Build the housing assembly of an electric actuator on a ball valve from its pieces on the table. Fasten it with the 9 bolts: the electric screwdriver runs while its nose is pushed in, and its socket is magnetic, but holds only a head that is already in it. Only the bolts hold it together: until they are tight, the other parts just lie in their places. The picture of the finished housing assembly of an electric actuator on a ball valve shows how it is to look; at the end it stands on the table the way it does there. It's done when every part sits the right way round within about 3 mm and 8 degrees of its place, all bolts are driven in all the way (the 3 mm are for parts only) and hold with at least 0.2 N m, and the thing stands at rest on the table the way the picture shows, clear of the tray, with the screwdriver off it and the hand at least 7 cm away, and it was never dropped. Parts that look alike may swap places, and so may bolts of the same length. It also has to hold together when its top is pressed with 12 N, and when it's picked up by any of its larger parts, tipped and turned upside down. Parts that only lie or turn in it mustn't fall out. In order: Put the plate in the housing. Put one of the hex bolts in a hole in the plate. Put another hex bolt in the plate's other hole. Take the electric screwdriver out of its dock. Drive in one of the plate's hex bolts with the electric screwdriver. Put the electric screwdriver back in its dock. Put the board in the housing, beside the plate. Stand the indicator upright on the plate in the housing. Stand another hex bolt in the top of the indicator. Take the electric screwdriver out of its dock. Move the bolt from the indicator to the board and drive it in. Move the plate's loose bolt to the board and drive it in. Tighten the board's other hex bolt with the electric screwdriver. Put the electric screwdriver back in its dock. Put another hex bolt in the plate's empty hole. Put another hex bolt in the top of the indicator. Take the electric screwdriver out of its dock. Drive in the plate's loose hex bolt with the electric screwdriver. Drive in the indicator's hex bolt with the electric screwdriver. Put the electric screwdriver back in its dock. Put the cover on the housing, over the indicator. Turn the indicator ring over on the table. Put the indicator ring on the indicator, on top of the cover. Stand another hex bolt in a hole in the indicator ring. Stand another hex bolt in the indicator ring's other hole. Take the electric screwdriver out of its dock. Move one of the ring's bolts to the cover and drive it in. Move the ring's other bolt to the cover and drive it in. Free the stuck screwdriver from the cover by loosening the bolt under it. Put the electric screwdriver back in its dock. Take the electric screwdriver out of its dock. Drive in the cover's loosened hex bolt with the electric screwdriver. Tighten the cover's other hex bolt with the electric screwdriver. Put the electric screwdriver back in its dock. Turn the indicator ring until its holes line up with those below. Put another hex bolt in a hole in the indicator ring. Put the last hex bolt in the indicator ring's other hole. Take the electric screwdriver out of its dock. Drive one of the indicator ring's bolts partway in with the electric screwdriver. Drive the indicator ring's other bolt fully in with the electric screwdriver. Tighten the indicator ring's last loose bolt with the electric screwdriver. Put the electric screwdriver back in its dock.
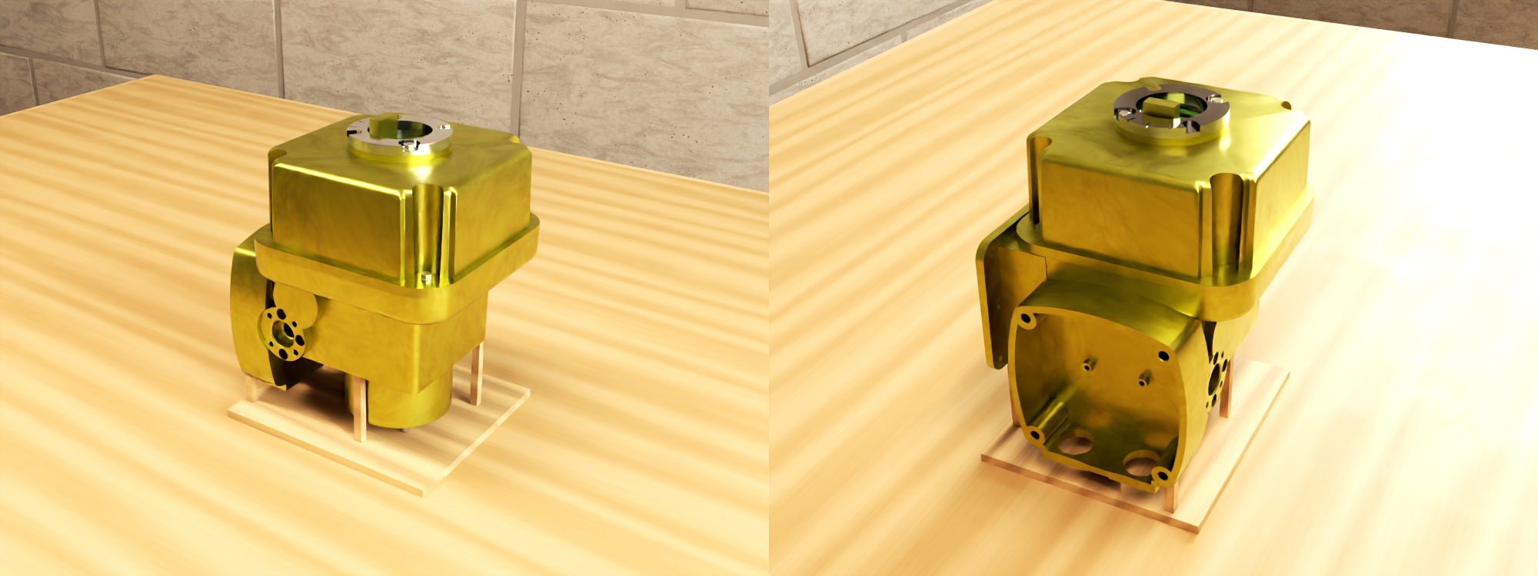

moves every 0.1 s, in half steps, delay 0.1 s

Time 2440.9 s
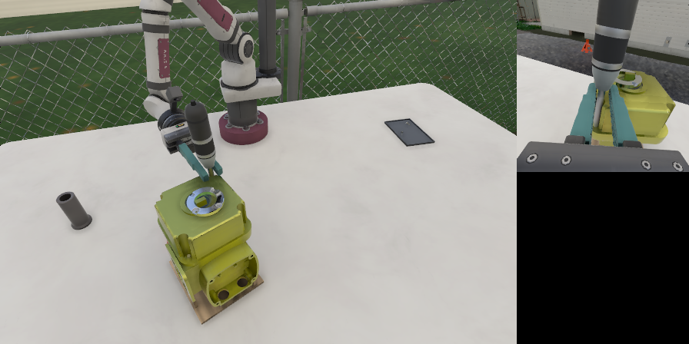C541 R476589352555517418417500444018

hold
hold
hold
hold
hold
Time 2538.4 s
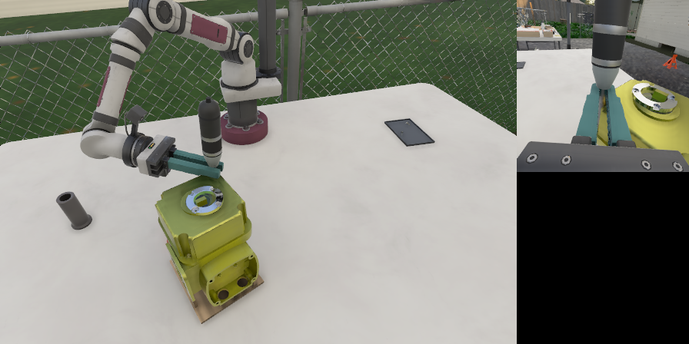C541 R479589355596515476476501403009

hold
R502498499
R499498498497506499500
R498498496497518499500
R500500496500530500500
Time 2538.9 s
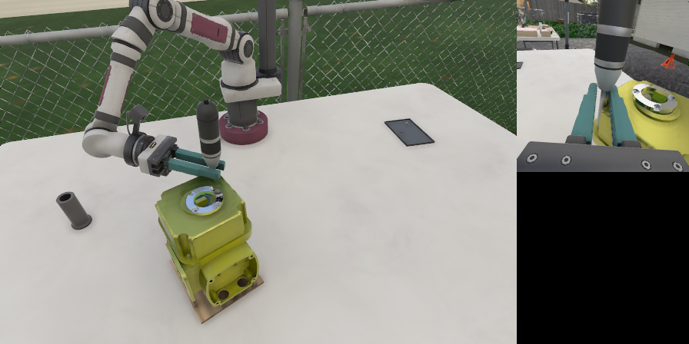C541 R480589355594515470470500405016

R498500496500534500500
R498500496500534500500
R497500495500534500500
R495500496500534500500
R495500496500534500500
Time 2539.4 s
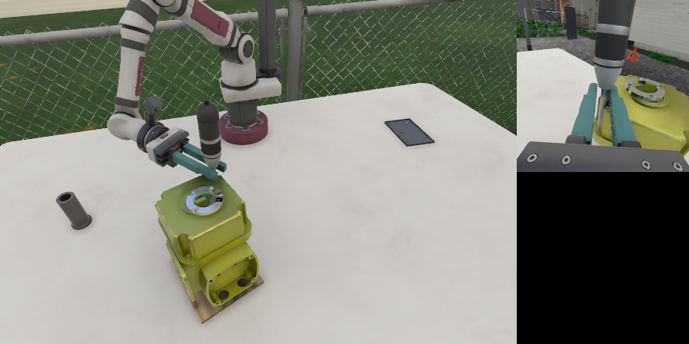C541 R479589354580514442442500419016

R495500496502534499500
R496500497502534499500
R496500497500534500500
R496500497501534502500
R498500496501534502500
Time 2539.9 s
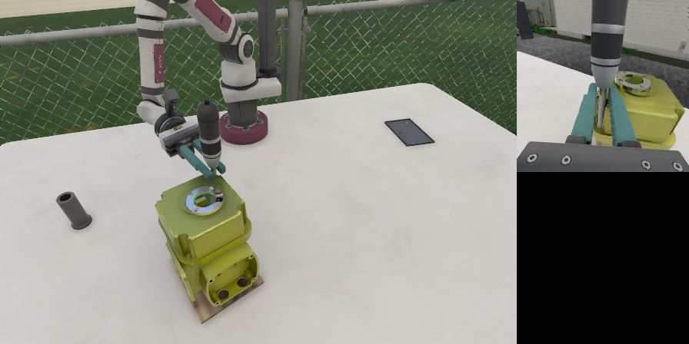C541 R478590353558515420419500441016

R495500496500534500500
R496500497500534500500
R496502497500534500500
R497500499500530500500
R497500499
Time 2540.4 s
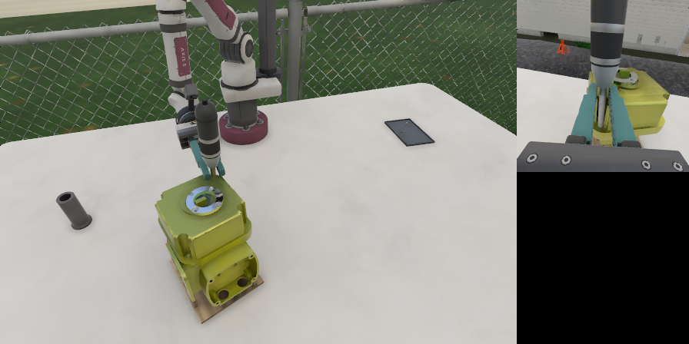C541 R476590352532515406405500468016

R498500501500506500500
hold
hold
hold
hold
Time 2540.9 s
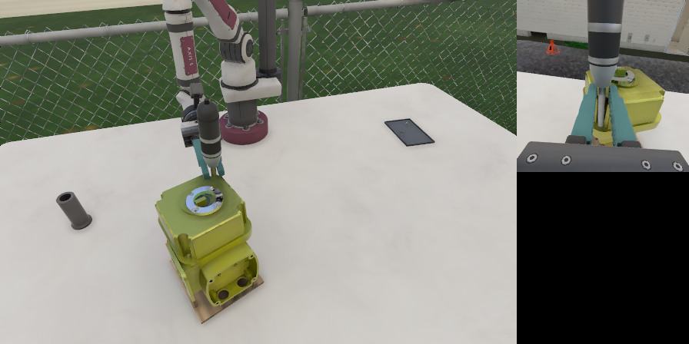C541 R476590352529515406404500470016

hold
hold
hold
hold
R501500497
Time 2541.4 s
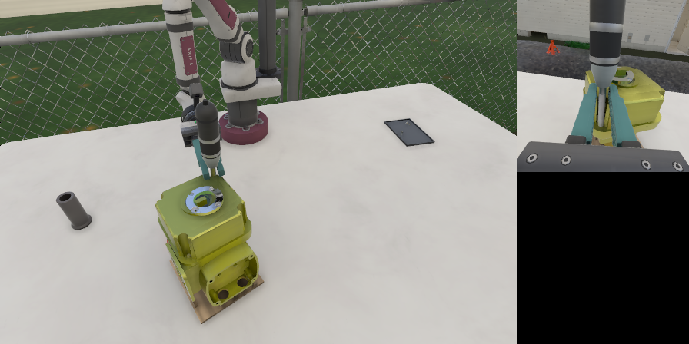C541 R476590352529515406405500470016

R503498496500500500484
R501498497
hold
hold
hold
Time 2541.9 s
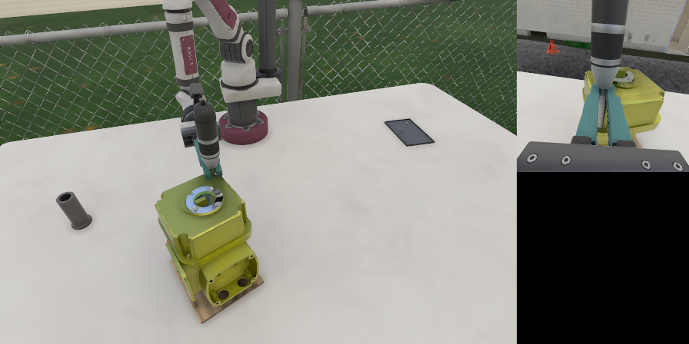C541 R476590352529515406404500470010

hold
hold
hold
hold
hold
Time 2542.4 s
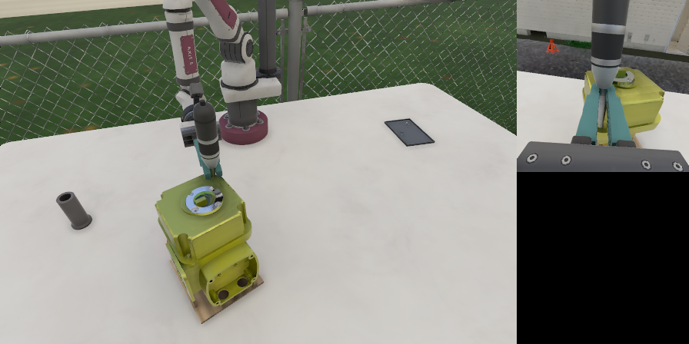C541 R476590352529516406404499471010

hold
hold
R502500499499498498500
R504500500499490498500
R504500500499482498500
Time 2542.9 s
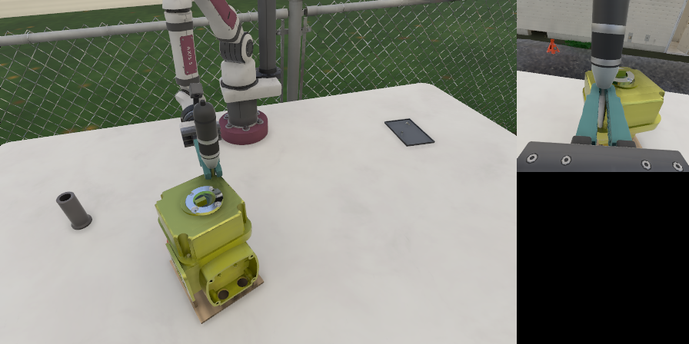C541 R476590352532516406405499468010

R504500500501480497500
R504500500501482497500
R505500502499482498500
R505500502499480498500
R504500500499480498500
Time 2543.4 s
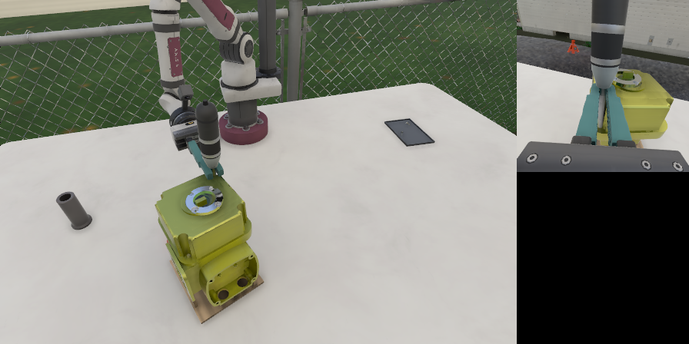C541 R477590352548515414413499451009

R505500502501480497500
R505500502501480497500
R505500502501480497500
R505500502499480498500
R505500502499480498500
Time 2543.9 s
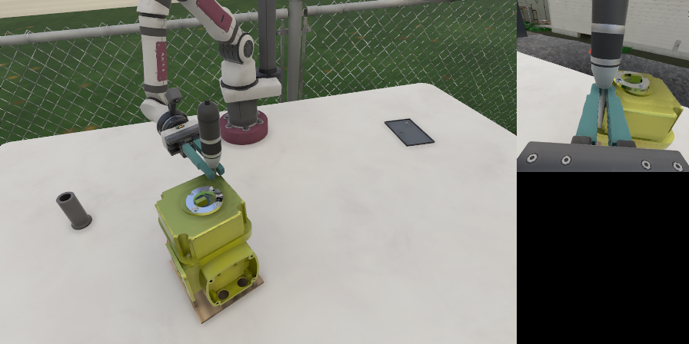C541 R478590353563515424423499436009

R504500500501480497500
R504500500502482499500
R505498502502482499500
R505498502501480497500
R505498502501480497500
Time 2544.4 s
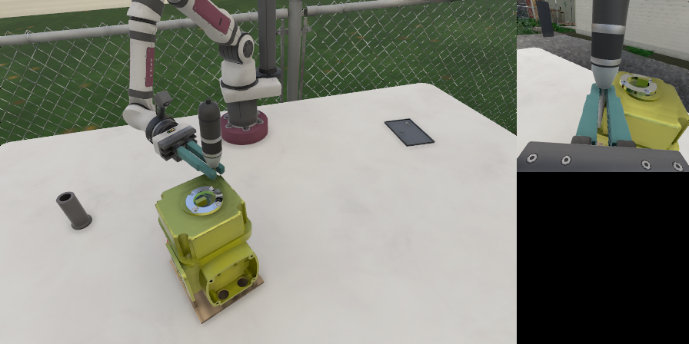C541 R478590353576516437436500423009

R505498502499482498500
R505498502499482498500
R504498500501480497500
R504498500501480497500
R505498502501480497500
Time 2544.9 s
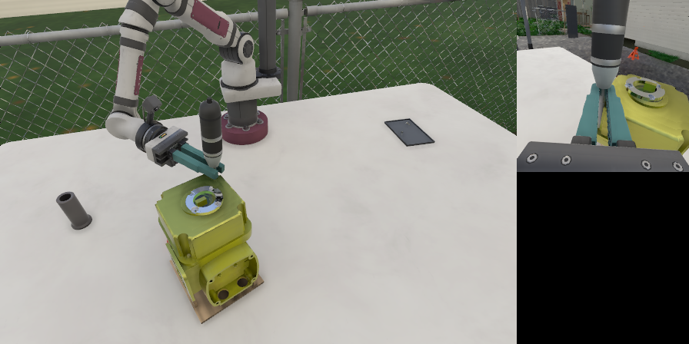C541 R479589354586516452451500413009

R505498502499482498500
R505498502501482497500
R505500502501482497500
R505500502501480497500
R506500503501480497500
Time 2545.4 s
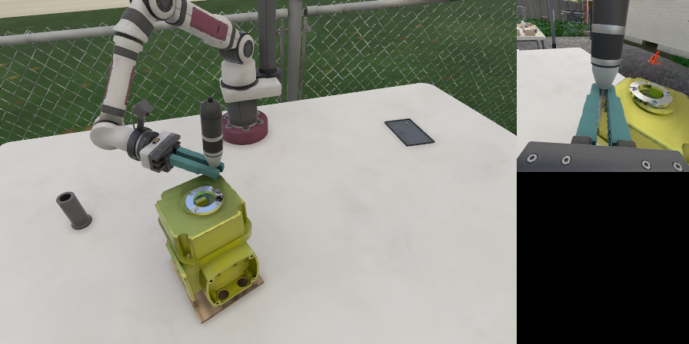C541 R479589355593515468467500405009

R506500503500484500500
R505500502502490499500
R504500500502496499500
hold
hold
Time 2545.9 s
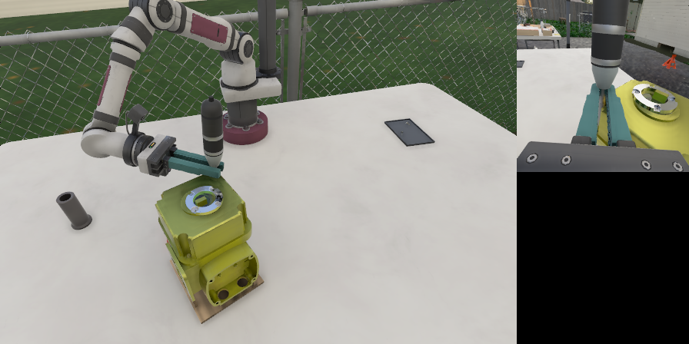C541 R479589355596516475475499403009

hold
hold
hold
hold
hold
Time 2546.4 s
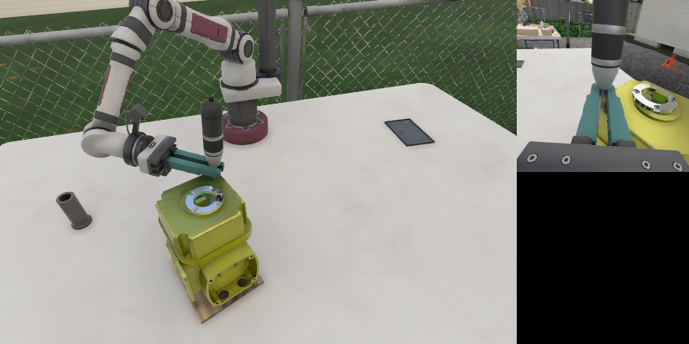C541 R480589355596516475475499403009

hold
R504500500501500497515
R503500501501500497507
hold
hold
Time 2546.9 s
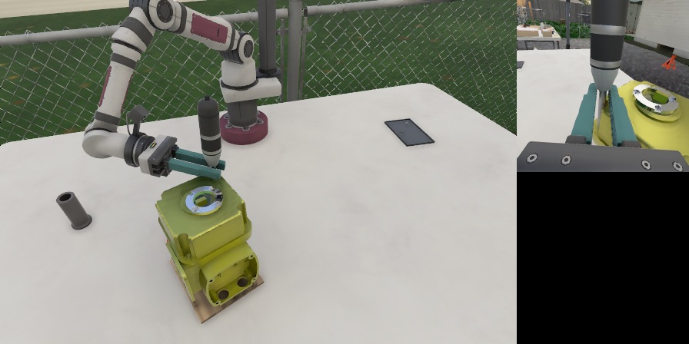C541 R480589355596515475475500403016

R502500499500506500500
R501498497500520500500
R499498494500530500500
R497500495500534500500
R497500495500534500500
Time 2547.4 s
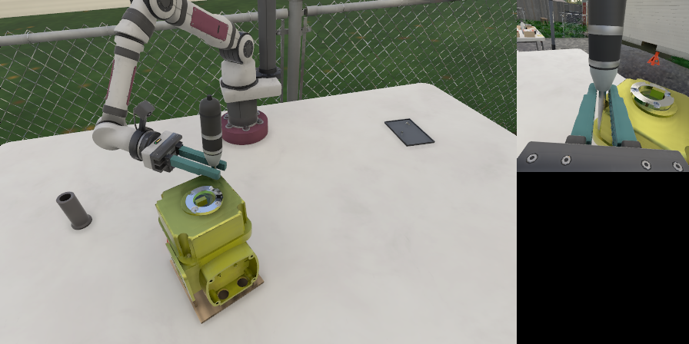C541 R480589354589514458457500410016

R497498495500534500500
R495500496500534500500
R495502496500536500500
R495500496500536500500
R496500497503534501500
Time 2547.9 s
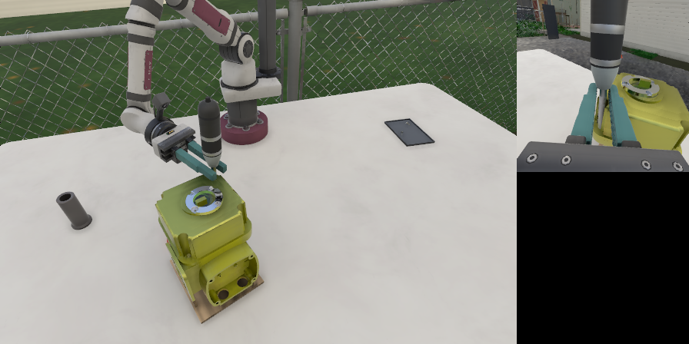C541 R479589353571514431431500428016

R498500496502534499500
R498500496500534500500
R496500497500534500500
R496500497500534500500
R496500497500534500500
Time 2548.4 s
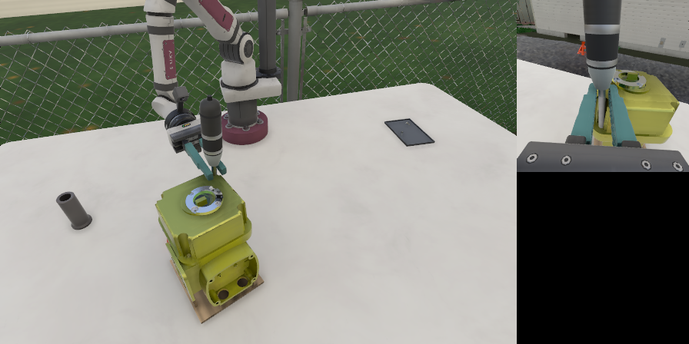C541 R477590353547515413412500453016

R496502497500534500500
R497502499500528500500
R498502501500516500500
hold
hold
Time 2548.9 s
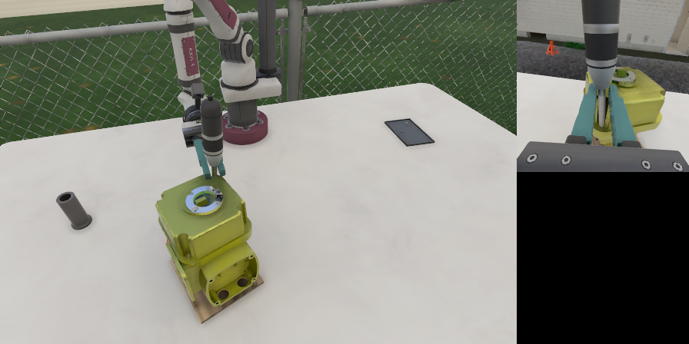C541 R477590353528515405404500471016

hold
hold
hold
hold
hold
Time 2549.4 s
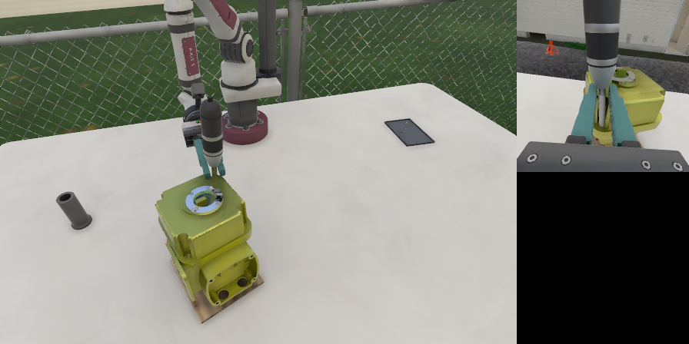C541 R477590353528515405404500471016

hold
hold
R502500499
R504500500
R504500500500498500483
